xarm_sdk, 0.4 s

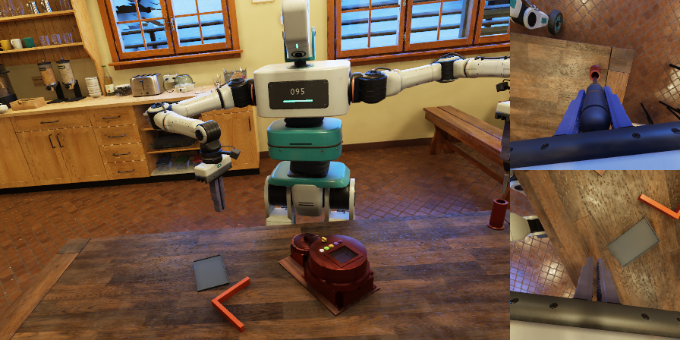R 400 -229 171, 0 0 -100, 96 -27 0, 7. L 134 655 265, 1 0 -100, -52 86 0, 35. Base. Camera 1292 215 718, -87 -30 -40, -28 95 -10
right.set_servo_cartesian([399.7, -229.5, 170.6, 179.9, 0.0, 74.3])
right.set_gripper_position(49)
left.set_servo_cartesian([134.3, 654.6, 264.7, -179.7, 0.5, -149.0])
left.set_gripper_position(235)
base.move(0.0, 0.0, 0.0)

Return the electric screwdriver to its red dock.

right.set_servo_cartesian([399.6, -230.0, 170.5, 179.8, 0.0, 74.3])
right.set_gripper_position(58)
left.set_servo_cartesian([133.8, 653.7, 229.2, -179.7, 0.5, -148.9])
left.set_gripper_position(0)
base.move(0.2, 0.1, 0.0)
